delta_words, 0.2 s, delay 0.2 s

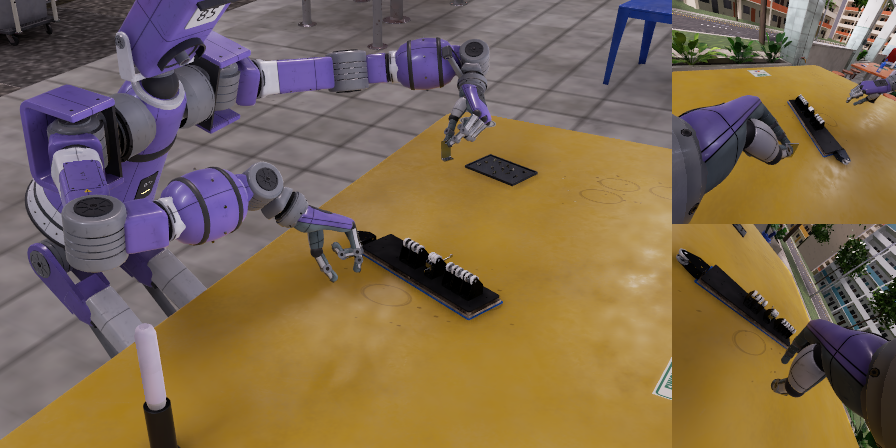R -11 808 1314, 26 93 -26, 92 -16 35, 17, tips 15 24 125, 15 70 125, 6 43 74, -10 40 66. L 224 743 1727, -60 70 -38, -53 0 85, 0, tips 16 -41 123, 17 -53 124, 7 -45 63, -11 -43 56. Base. Camera 905, -2 48 88, 100 3 0

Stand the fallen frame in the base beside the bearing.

R right 7 down 8 away 97 tipnear 9 ccw 8 tipright 2 close 1t500500500i500500500m500500500r500500500 L right 0t502492497i501507497m500501501r500500500 B500500500
